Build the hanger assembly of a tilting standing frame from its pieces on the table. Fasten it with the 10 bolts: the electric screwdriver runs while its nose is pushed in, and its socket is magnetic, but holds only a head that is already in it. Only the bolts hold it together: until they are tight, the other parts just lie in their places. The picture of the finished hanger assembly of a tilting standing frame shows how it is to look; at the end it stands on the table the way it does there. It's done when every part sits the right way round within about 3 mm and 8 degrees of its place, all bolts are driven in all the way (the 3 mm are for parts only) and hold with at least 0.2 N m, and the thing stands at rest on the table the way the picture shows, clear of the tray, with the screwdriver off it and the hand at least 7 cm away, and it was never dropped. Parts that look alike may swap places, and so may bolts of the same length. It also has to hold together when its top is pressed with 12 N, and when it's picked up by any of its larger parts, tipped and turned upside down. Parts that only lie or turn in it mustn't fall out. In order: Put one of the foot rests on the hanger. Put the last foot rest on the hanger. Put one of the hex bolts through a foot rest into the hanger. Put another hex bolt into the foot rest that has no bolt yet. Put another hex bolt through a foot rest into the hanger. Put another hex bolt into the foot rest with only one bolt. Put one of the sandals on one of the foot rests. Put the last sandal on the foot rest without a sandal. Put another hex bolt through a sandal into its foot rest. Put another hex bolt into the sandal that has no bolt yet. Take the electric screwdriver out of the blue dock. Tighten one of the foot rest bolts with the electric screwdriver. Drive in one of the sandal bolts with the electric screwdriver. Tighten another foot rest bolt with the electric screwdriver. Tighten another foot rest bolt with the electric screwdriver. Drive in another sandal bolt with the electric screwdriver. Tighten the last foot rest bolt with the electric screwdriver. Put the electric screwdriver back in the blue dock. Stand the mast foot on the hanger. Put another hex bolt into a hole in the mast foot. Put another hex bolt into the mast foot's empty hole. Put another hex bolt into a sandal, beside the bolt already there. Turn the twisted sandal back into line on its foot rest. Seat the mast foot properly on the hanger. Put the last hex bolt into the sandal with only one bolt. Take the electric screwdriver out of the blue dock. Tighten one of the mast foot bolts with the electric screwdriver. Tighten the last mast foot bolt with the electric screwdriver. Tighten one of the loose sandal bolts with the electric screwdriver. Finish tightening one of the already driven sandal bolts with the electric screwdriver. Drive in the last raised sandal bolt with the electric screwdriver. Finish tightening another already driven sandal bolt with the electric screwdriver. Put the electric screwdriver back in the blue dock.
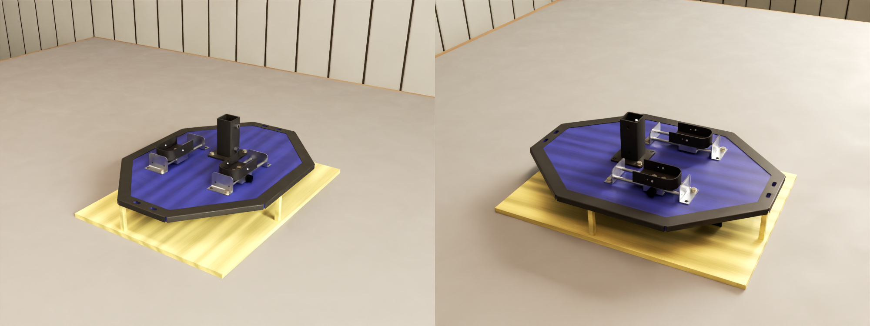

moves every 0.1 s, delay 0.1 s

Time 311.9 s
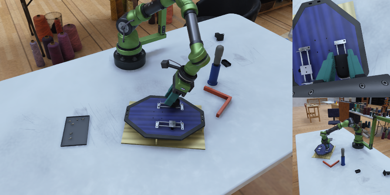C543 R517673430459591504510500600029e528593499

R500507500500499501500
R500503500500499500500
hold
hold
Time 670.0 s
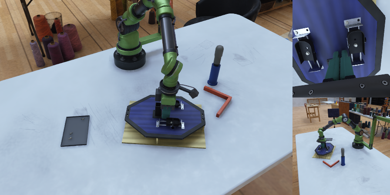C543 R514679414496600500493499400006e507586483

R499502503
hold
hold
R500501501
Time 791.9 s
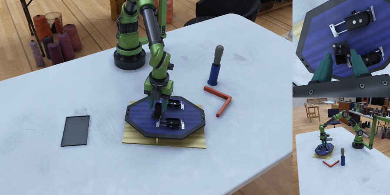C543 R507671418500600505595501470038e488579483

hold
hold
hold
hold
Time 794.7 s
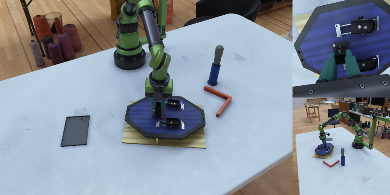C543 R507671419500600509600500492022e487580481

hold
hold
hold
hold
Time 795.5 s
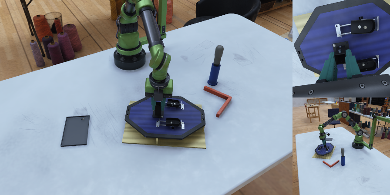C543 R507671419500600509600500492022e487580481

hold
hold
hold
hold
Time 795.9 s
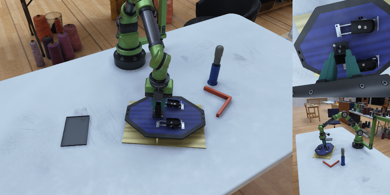C543 R507671419500600509600500492022e487580481

hold
hold
hold
hold
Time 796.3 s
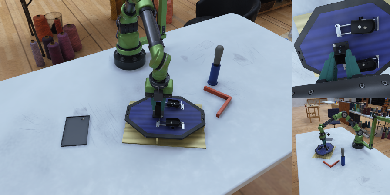C543 R507671419500600509600500492022e487580481

hold
hold
hold
hold
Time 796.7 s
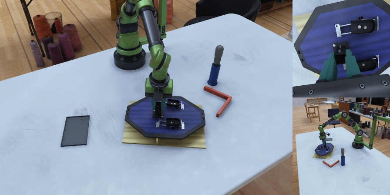C543 R507671419500600509600500492022e487580481

hold
hold
hold
hold
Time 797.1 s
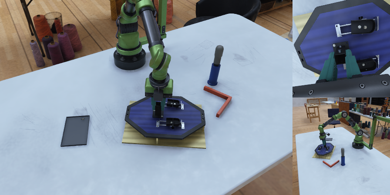C543 R507671419500600509600500492022e487580481

hold
hold
hold
hold
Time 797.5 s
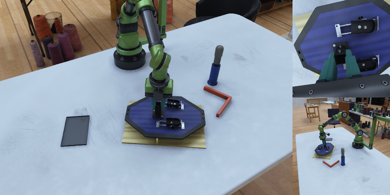C543 R507671419500600509600500492022e487580481

hold
hold
hold
hold
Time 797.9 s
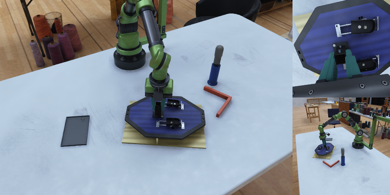C543 R507671419500600509600500492022e487580481

hold
hold
hold
hold
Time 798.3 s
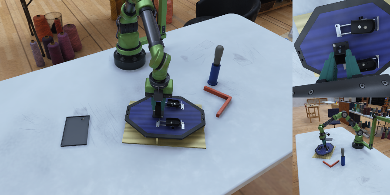C543 R507671419500600509600500492022e487580481

hold
hold
hold
R500500500
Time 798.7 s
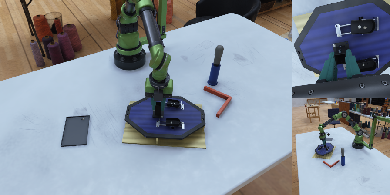C543 R507671419500600509600500492022e487580481

R500501500
hold
hold
hold
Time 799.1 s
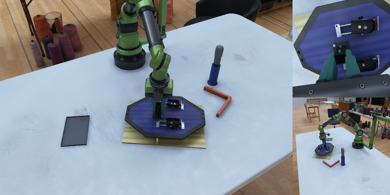C543 R507671419500600509600500492022e487580480

hold
hold
hold
R500500500
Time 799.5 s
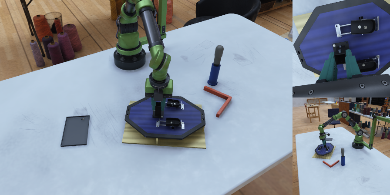C543 R507671419500600509600500492022e487580480

R500501499
R500502500
hold
hold
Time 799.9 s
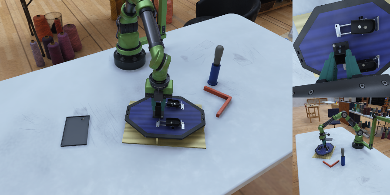C543 R507671419500600509600500492022e487580480

hold
hold
hold
hold
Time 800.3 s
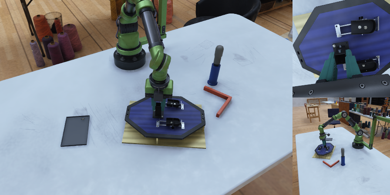C543 R507672419500600509600500492022e487580480

R500501500500500500515
R500501500500500500509
hold
hold
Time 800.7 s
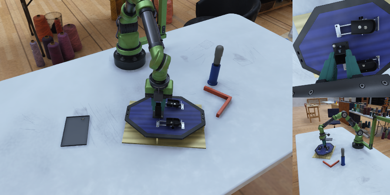C543 R507672419500600510600500492029e487580480

hold
hold
R500497499
R500489499
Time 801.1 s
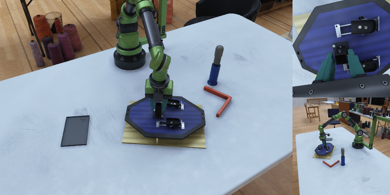C543 R507672419500600509600500492031e487580480

R500482499
R501479499
R500481499
R500489499
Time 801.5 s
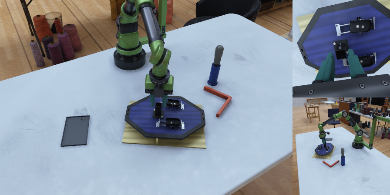C543 R507666418501600509600500492031e487579482

R500497500
hold
hold
hold
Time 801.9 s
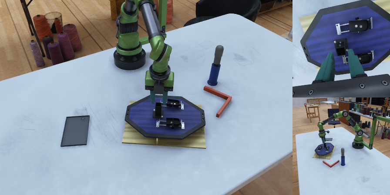C543 R507663418501600509600500492031e487578483

hold
hold
hold
hold
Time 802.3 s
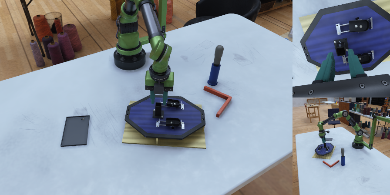C543 R507663418501600509600500492031e487578483

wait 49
R500500500500500500482
R493501499500502500500
R483502498499505501500
R469504496498510501500
R457505494497514500500
R449506492497516500500e480497501
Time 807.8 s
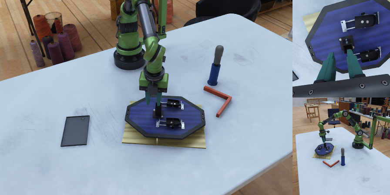C543 R500664417500600508599501484020e485577483

R445508492497517501500
R444510492496518502500
R444512493496518502500
R445515493497517501500
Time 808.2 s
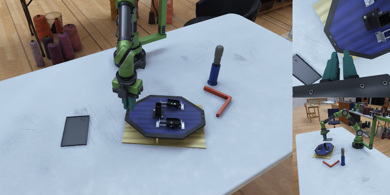C543 R477667414501600503591500460013e477577483

R447518493497517502500
R449520493497517502500
R450521493497516502500
R451522494497516503500
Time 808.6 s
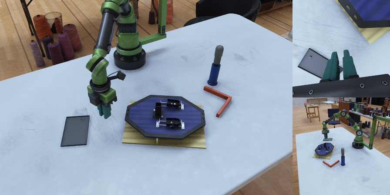C543 R454675411499600499578500438013e470580478

R452522495497515503500
R458519496498513502500
R468514497498510502500
R481508498499506501500
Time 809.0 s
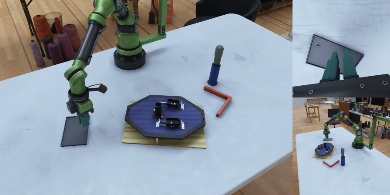C543 R434684408495600496563500422013e464587472

R492503499
hold
hold
hold
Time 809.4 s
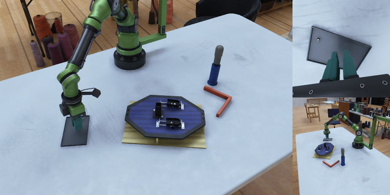C543 R429686408494600495558500419013e461589471

hold
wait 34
R500497500500499501500
R500489500499497501500
R500484501499493500500
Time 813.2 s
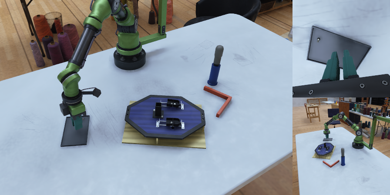C543 R429685408493600495559500419013e462588471

R500489503499484501500
R501496505499476502500
R501500505498472502500
R501502505497471501500
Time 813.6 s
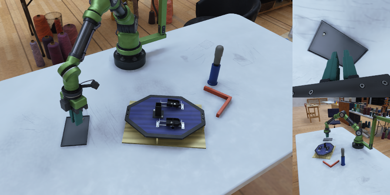C543 R430681409493599491578500438013e461584475

R502503505497471501500
R502503506498472501500
R502503506497472501500
R503503506497471501500
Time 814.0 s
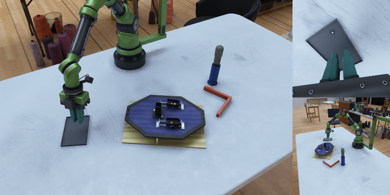C543 R430682412497599485597500476013e457581479

R503502506497471500500e490497508
R502502506497471500500e495498505
R502502506497471500500e498499503
R502502507497471499500e498500501
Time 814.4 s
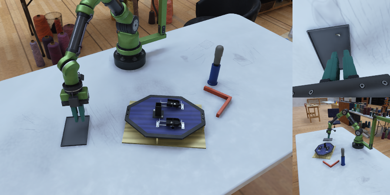C543 R431683414505598480597500525013e452580483

R503503507498471499500e498501500
R503503507498471499500e498502498
R503503507498471498500e499503497
R502502507498471498500e499504496
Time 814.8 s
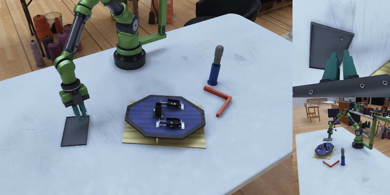C543 R432684417514597480581500558013e452580483

R502502507498471498500e499504495
R502502507498474498500e499504495
R502502506498480498500
R502502504499486499500e498503497
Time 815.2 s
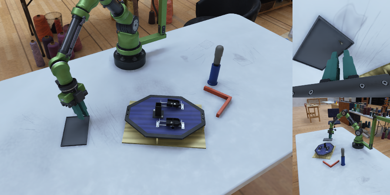C543 R433685420524596485553500585013e451582481

R501501502500493499500
hold
R499500500500500500500
hold
R500500500
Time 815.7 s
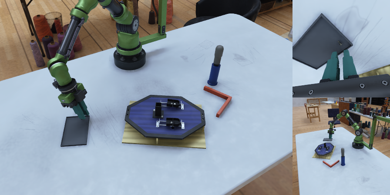C543 R434685421527595487544500590013e451583481

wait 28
R500497500
R500490500501498501500
R500486500501494503500
R500493499502486506500
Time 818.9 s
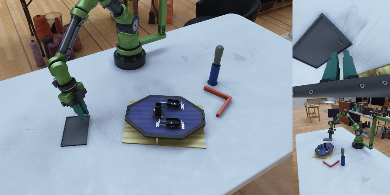C543 R434684421526596487544500590013e451582481

R499503499503480509500
R500509499503477510500
R499510499502479510500
R500508499501483508500
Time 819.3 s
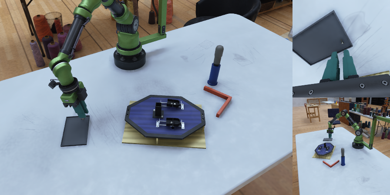C543 R434683420517598497519500598013e454583479

R499505499500489505500
R500503500500494502500
hold
hold
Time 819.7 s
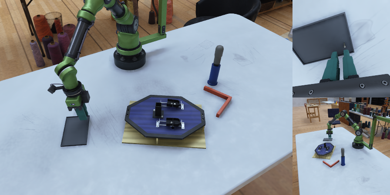C543 R433686420509600500501500600013e455583478

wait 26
R500501501
R499506505
R499510508
R500512506
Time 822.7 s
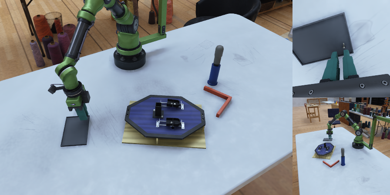C543 R433687421509600500500500600013e455583478

R500510503
R499506499
R499502496
R499500495
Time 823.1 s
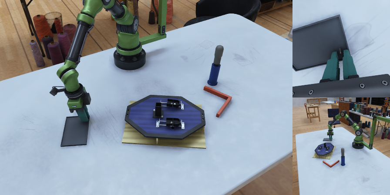C543 R433691423509600500500500600013e454584477

R499500496
R499500495
R499499495
R499499496
